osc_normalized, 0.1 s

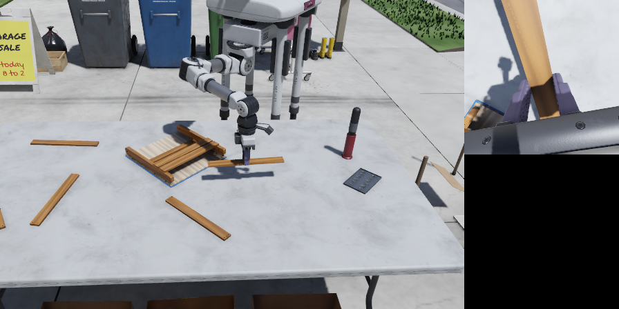R 720 317 860, 1 3 -100, 78 62 3, 32. Base. Camera 1873 933 1727, -72 -43 -54, -52 85 2

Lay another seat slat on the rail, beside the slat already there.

[0.011, -0.148, 0.006, 0.003, -0.003, 0.077, 0.64, 0.000, 0.000, 0.000]
